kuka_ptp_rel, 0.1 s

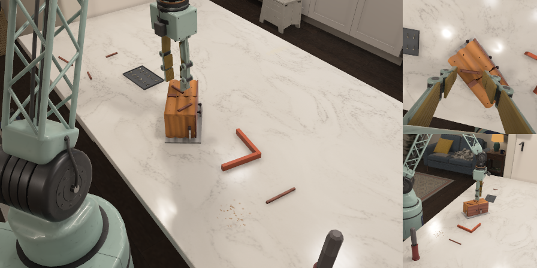R joints 7 23 124 0 33 -156, 617 -72 151, 1 0 -100, -52 -85 -1, 66. Torso joints 11. Base. Camera -384 -426 822, 73 20 -65, 26 -97 0

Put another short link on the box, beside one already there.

PTP_REL {A1 -0.02, A2 -0.07, A3 -0.06, A4 0.00, A5 0.12, A6 0.02}
